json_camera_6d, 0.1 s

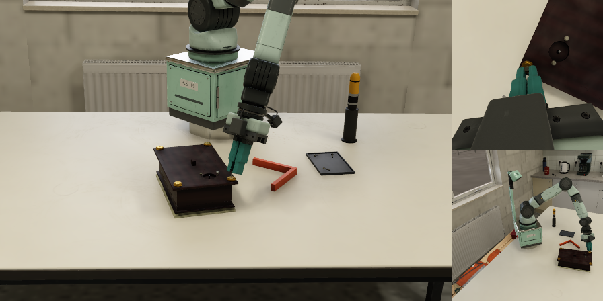R 22 41 1509, -27 96 6, -77 -25 58, 6. Camera 710, 2 -93 -38
{"arm": {"position": [0.022, 0.041, 1.509], "rotation": [-0.577, -0.111, -0.809, -0.772, -0.251, 0.584], "gripper": 0.006}}

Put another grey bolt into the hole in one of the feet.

{"arm": {"position": [0.022, 0.044, 1.510], "rotation": [-0.577, -0.111, -0.809, -0.772, -0.250, 0.584], "gripper": 0.000}}
